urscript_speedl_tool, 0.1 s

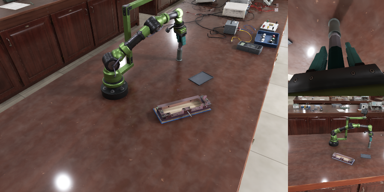R 262 665 1436, 23 97 11, -44 0 90, 49. Camera 1572, -1 63 77, 100 2 0

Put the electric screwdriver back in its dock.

speedl(in_tool([0.000, 0.000, 0.000, 0.00, 0.00, 0.00]), a=5)
rq_move(109)
